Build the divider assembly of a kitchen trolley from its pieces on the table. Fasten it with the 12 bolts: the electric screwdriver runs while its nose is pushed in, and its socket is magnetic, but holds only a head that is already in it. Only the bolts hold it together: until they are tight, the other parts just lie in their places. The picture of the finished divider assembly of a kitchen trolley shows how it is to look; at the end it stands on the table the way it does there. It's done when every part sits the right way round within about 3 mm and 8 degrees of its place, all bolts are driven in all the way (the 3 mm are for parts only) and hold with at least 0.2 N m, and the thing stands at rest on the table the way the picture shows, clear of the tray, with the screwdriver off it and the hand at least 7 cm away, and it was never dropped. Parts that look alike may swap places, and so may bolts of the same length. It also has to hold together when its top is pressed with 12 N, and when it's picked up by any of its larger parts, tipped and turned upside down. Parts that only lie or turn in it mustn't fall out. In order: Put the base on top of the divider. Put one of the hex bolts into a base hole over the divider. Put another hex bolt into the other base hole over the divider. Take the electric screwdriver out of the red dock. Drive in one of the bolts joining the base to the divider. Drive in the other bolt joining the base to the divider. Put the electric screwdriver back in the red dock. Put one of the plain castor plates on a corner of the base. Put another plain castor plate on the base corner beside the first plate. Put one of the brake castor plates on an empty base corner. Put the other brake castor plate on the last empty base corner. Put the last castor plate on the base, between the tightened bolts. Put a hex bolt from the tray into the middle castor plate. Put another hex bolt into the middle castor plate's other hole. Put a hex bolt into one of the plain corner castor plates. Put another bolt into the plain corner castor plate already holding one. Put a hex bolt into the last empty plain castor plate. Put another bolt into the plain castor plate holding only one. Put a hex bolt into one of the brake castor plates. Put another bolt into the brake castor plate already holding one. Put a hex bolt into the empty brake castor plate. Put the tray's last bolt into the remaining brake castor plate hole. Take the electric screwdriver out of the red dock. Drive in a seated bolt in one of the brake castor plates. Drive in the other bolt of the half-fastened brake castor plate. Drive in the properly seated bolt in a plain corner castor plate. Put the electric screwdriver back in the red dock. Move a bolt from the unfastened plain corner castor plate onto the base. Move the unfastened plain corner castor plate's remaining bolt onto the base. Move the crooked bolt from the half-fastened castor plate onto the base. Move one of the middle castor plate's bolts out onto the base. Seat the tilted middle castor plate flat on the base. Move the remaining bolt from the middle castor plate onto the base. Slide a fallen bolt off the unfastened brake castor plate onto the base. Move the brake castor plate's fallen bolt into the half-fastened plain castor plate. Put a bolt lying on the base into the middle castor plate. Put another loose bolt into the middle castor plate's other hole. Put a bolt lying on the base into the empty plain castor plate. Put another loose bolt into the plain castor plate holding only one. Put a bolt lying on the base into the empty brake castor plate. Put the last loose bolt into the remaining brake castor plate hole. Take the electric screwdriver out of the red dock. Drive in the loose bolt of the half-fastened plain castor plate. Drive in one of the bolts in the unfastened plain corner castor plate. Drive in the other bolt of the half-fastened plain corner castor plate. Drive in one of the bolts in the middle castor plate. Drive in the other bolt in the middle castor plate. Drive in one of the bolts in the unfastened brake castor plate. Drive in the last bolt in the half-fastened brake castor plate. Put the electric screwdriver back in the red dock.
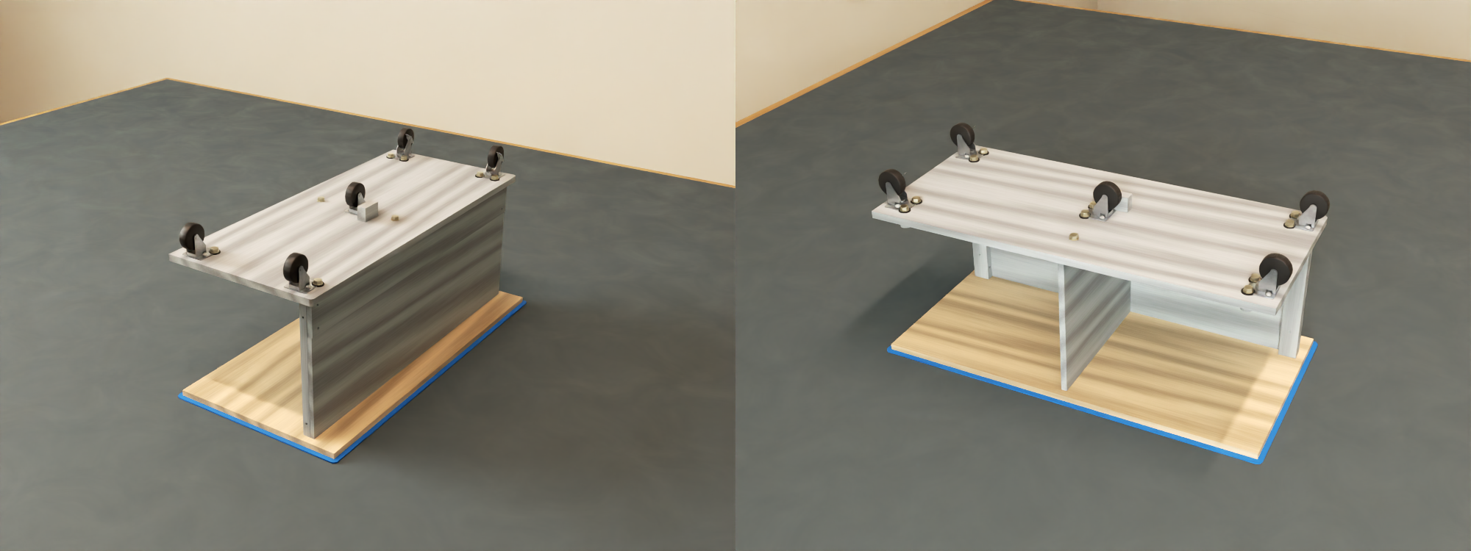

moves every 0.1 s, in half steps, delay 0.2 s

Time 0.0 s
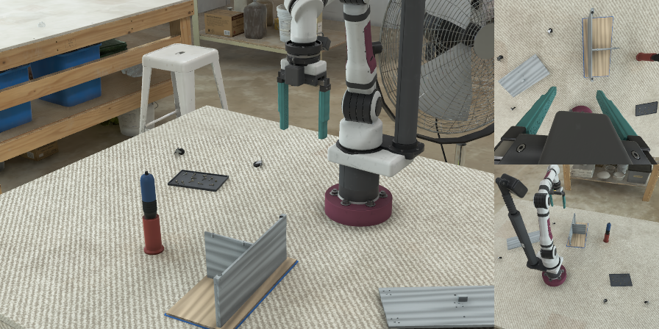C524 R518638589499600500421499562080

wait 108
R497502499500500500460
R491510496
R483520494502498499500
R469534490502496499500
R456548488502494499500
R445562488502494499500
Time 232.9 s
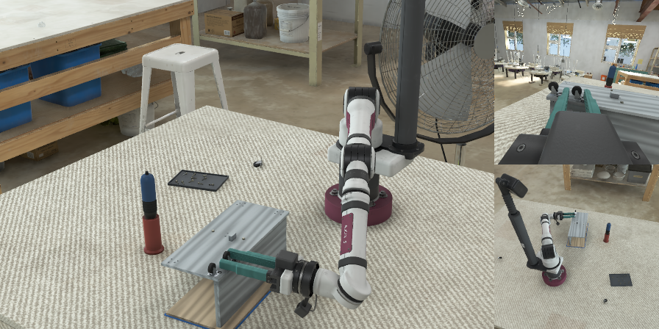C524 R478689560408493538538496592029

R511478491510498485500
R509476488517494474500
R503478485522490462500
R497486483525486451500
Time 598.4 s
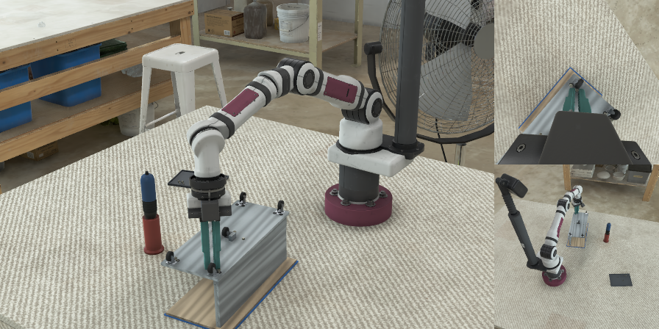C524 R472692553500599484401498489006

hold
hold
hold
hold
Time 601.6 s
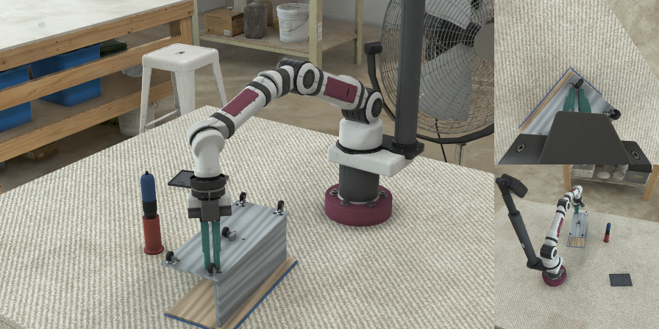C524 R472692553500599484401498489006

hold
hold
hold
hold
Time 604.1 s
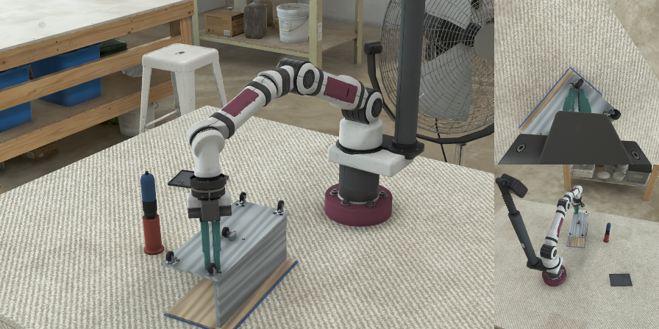C524 R472692553500599484401498489006

hold
hold
hold
hold
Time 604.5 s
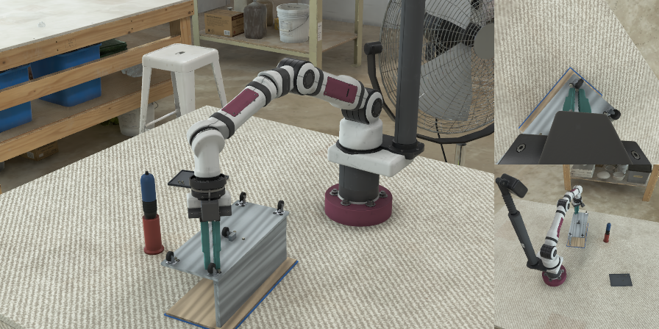C524 R472692553500599484401498489006

hold
hold
hold
hold
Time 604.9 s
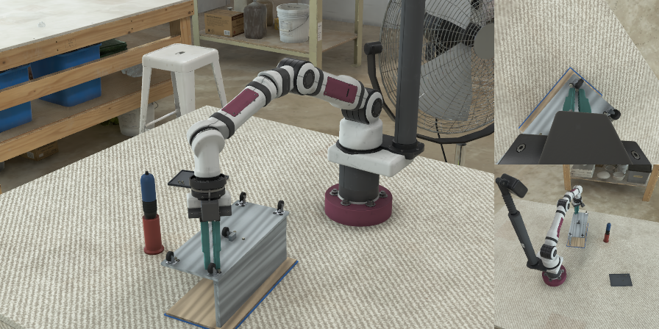C524 R472692553500599484401498489006

hold
hold
hold
hold
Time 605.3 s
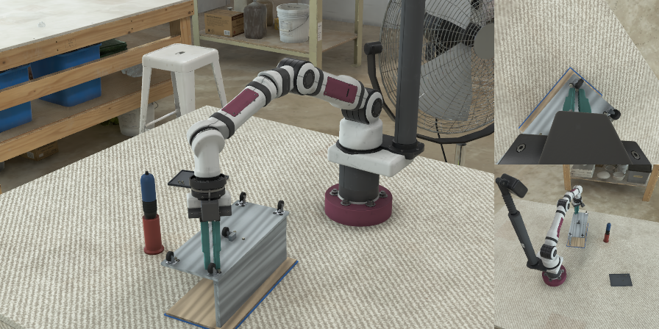C524 R472692553500599484401498489006

hold
hold
R500502500500500500504
hold
R500500500
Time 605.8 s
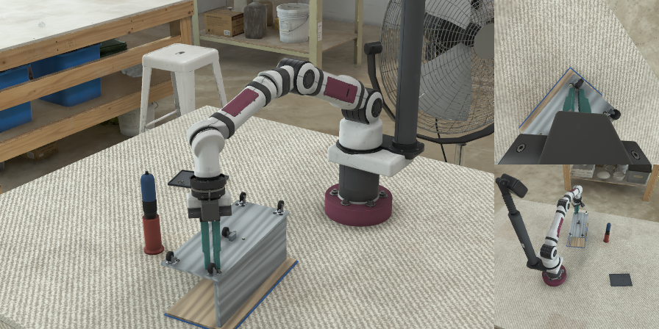C524 R472692553500599484401498489006

R500496500
R501488502
R500476504
R498468513503500498510
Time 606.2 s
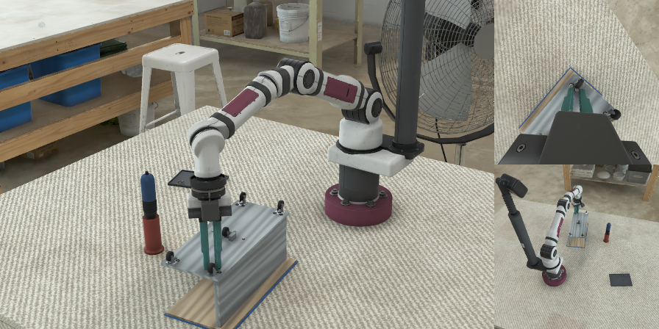C524 R472692553500599484401498489010

R492466526508504493500
R487470542514512488500
R483478563520520482500
R483488579524528477500
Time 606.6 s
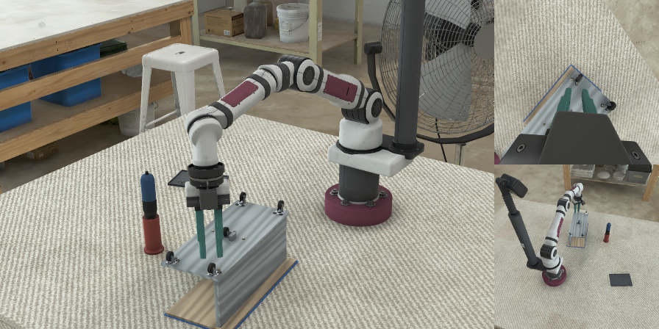C524 R471686556502599486400500491020

R483492591523538473500
R487494598525546472500
R491494600527552471500
R492496602525554472500
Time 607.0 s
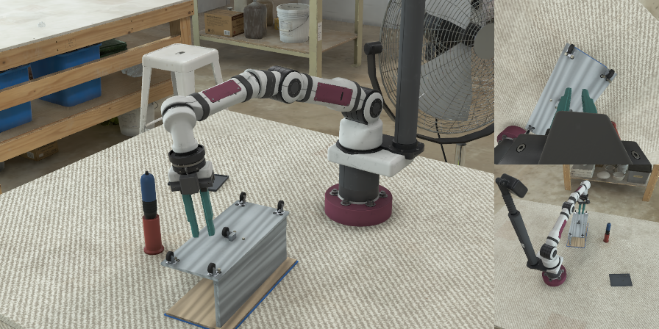C524 R467682572515599499402515512020

R490498603524552474500
R489500605525548479500
R489504608527542482500
R491506612526534485500
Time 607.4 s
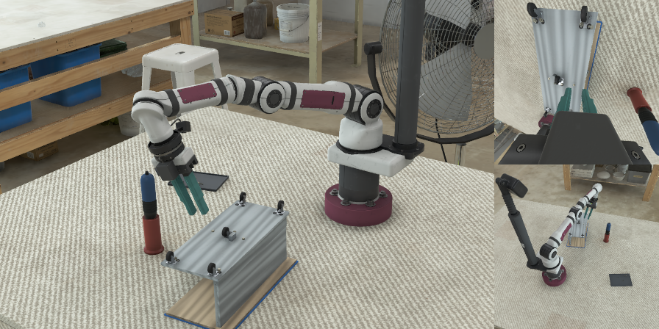C524 R464681592535593506418528550020

R491508612524528486500
R492508611521522488500
R495510611519518489500
R497512610517516490500
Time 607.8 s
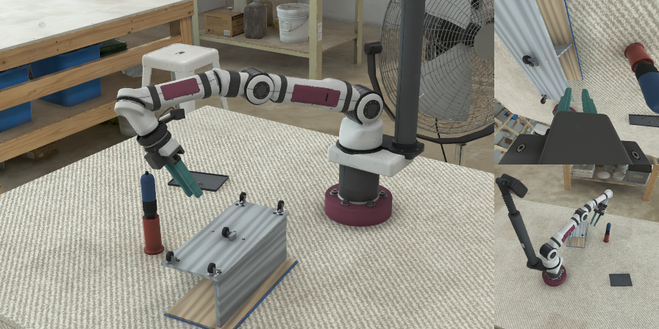C524 R460682615547588510438525574020

R496516609516516491500
R495522607514518492500
R495526604512522493500
R494530602512524493500
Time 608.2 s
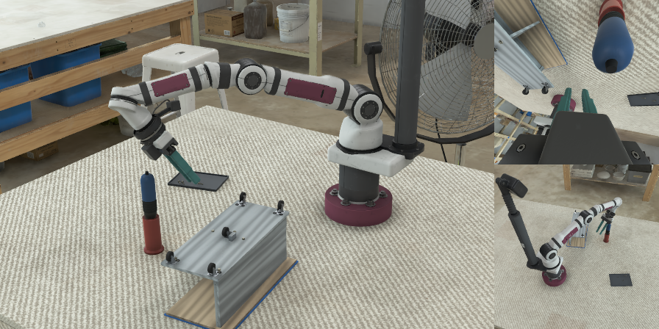C524 R459684638554583513450520584020

R493532601511528496500
R492536599511532496500
R494538598512534497500
R497542599513536499500
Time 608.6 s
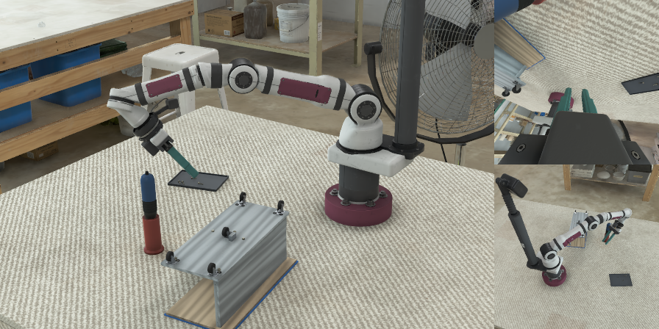C524 R457690659560579508468515593020

R499544598512538500500
R499546598511538503500
R499546595512536505500
R499546595512534509500
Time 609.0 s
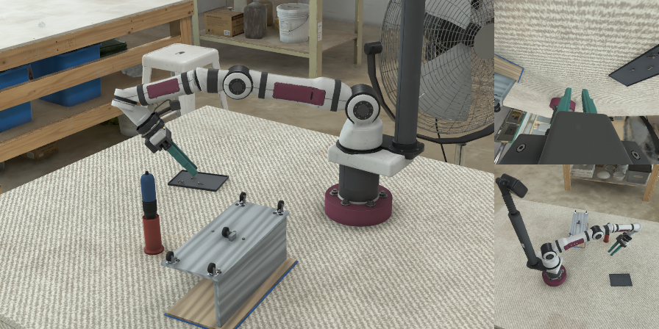C524 R456699680562578498494507600020

R498548596511534512500
R495550591509534516500
R493546580509530516500
R493536564508526514500
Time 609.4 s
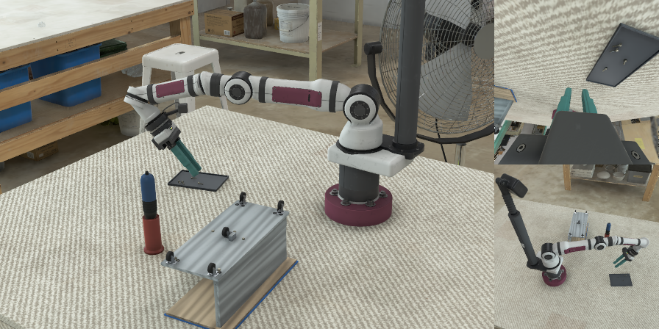C524 R456708700556582488520501598020

R491524544505518513500
R492516526503510510500
hold
R498502504
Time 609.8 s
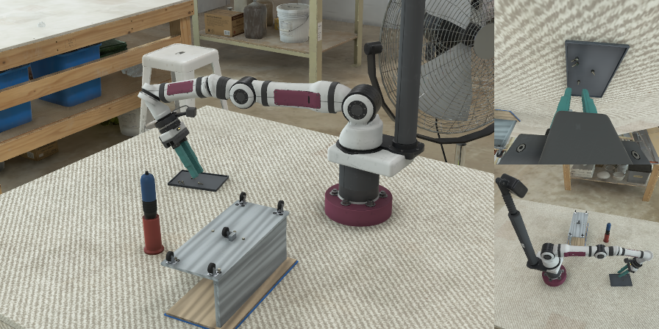C524 R455716714545587481539500592020

R498500501
hold
hold
hold
hold
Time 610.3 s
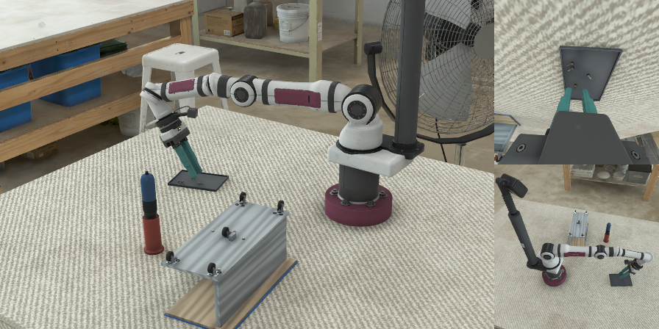C524 R454717715543588482540500592020

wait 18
R500502500
R502506499
R504512495500498500494
R508516493500496500500
R508518493
R506516494501498502500
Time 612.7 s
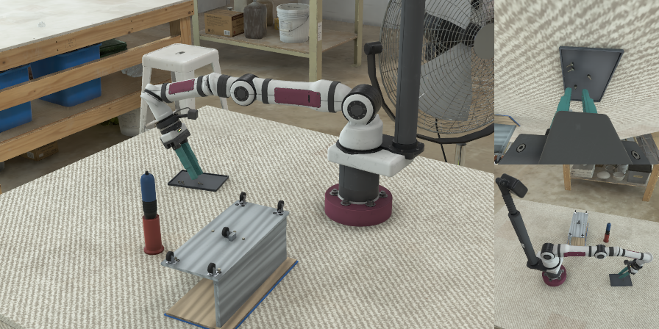C524 R455718715543588482539500592020

R504512495
R501508497
R500504500
R501502502500500500503
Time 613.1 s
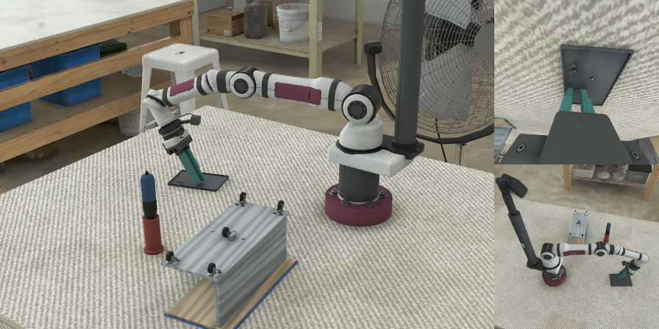C524 R456722713543589483538500593014

hold
R500500500500500500497
hold
hold
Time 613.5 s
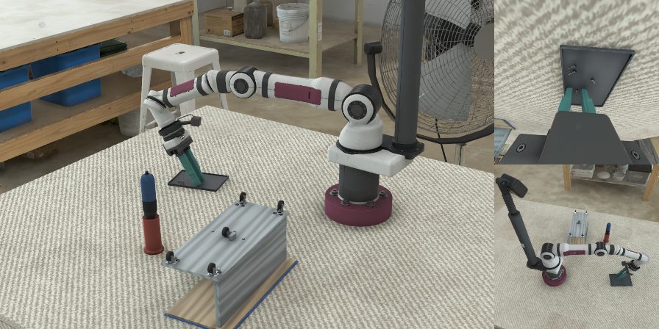C524 R456722713543589483538500593017

R500500500500500500496
hold
R500500500500500500497
hold
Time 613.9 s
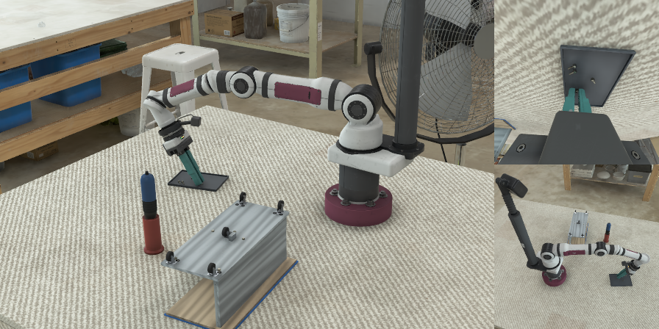C524 R456722713543589483538500593007

hold
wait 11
R500496500
R500492500
R500488500500502500500
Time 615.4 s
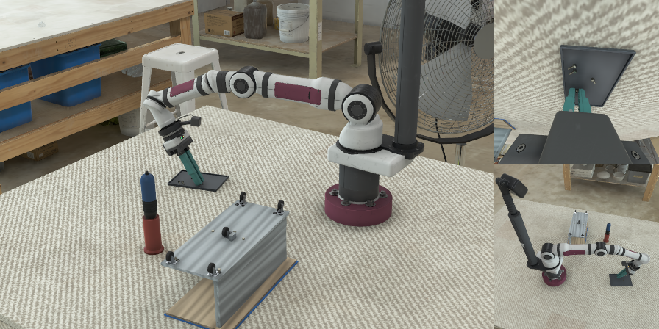C524 R456722713543589483538500593006

R502486499500510500500
R505488497500524500500
R508492493500540500500
R511496491500556500500
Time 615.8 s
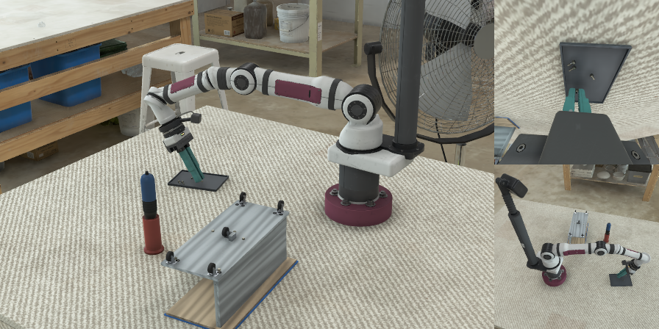C524 R456720713542589481543500590006

R513498490500568500500
R513498490500572500500
R511500491500572500500
R512500493498574501500
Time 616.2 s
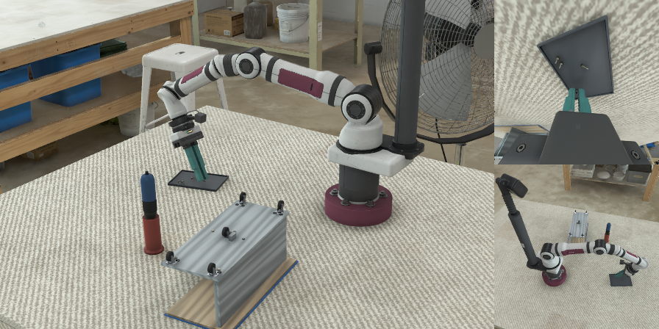C524 R459719711530589465576499565006

R510498494498574501500
R510498494499572498500
R510498497499568498500
R508500498500562500500
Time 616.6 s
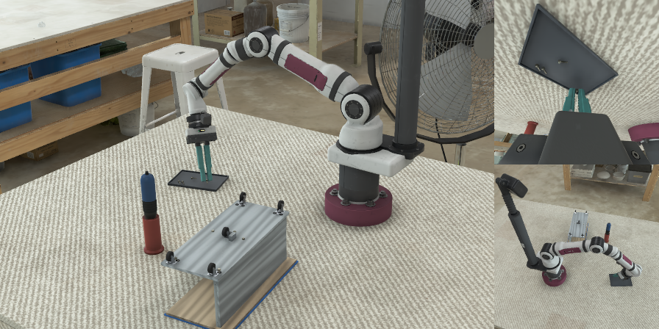C524 R461719710507589455599500516006

R507504500500548500500
R506508499500530500500
R504512500500514500500
R502512499
